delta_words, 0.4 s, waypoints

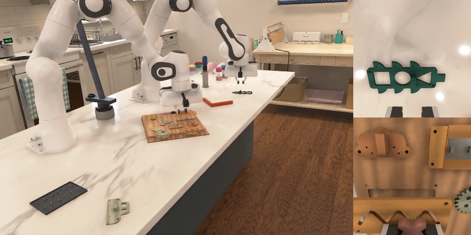R -2 499 1430, 0 100 1, -98 0 -20, 27. L 369 495 1899, 0 100 0, -97 0 23, 20. Camera 567, -2 35 94, 100 6 0

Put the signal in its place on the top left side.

R down 13 tipaway 1 close 9 L left 1 down 12 near 1
